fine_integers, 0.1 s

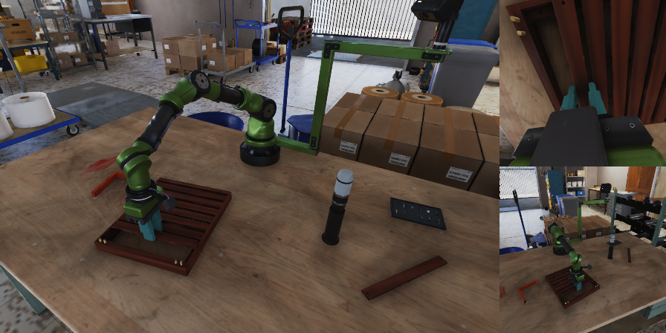R 559 -23 43, 0 0 -100, -97 -23 0, 24. Camera 871 459 586, -72 -42 -54, -51 86 1
55893,-2285,4346,-24622,19465,62,2416

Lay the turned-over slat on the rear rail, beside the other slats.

55925,-2418,4308,-24644,19483,-8,3915
